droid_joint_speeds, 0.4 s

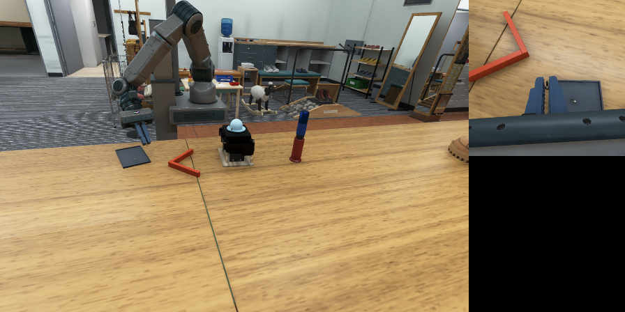R joints 107 49 -41 109 96 69 42, -237 -479 73, 27 -68 -68, -93 -37 0, 6. Torso joints 453. Base. Camera -184 -1333 458, 28 84 -47, 95 -29 6

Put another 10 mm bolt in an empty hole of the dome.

[-0.60, -0.21, -0.22, -0.20, -0.64, -0.37, 0.89, 0.97, 0.000, 0.000, 0.000, 0.000]
